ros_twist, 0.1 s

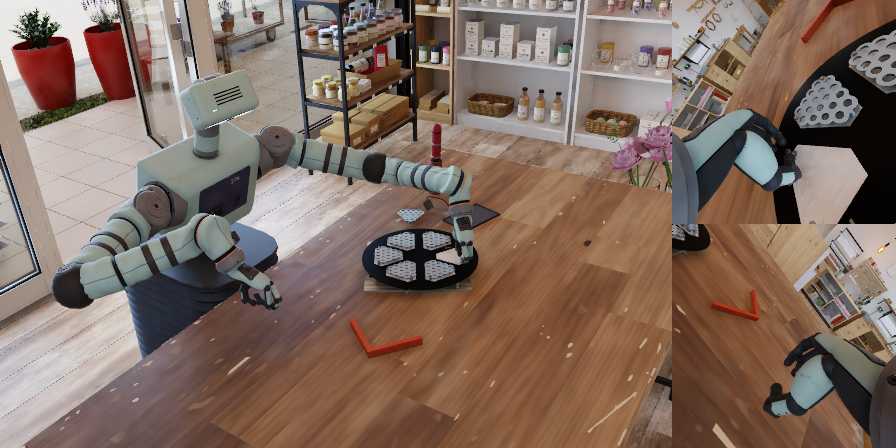R 504 -260 147, 0 0 -100, 98 18 0, 18, tips 14 18 91, 14 60 92, 5 36 62. L 701 287 38, -2 3 -100, -74 67 3, 8, tips 15 -25 91, 15 -54 92, 5 -37 62. Base. Camera 1402 -1101 1007, -55 68 -48, 80 59 -7

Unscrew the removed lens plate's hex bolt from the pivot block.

right_twist: {linear: {x: 0.000, y: 0.000, z: 0.000}, angular: {x: 0.00, y: 0.00, z: 0.00}}
right_gripper: {position: 0.018}
right_thumb: {thumb_x: 0.000, thumb_y: 0.000, thumb_z: 0.000}
right_index: {index_x: 0.000, index_y: 0.000, index_z: 0.000}
right_middle: {middle_x: 0.000, middle_y: 0.000, middle_z: 0.000}
left_twist: {linear: {x: 0.000, y: 0.000, z: 0.000}, angular: {x: 0.00, y: 0.00, z: 0.00}}
left_gripper: {position: 0.003}
left_thumb: {thumb_x: -0.001, thumb_y: -0.049, thumb_z: 0.000}
left_index: {index_x: 0.011, index_y: 0.043, index_z: 0.001}
left_middle: {middle_x: 0.000, middle_y: 0.000, middle_z: 0.000}
cmd_vel: {linear: {x: 0.000, y: 0.000}, angular: {z: 0.00}}
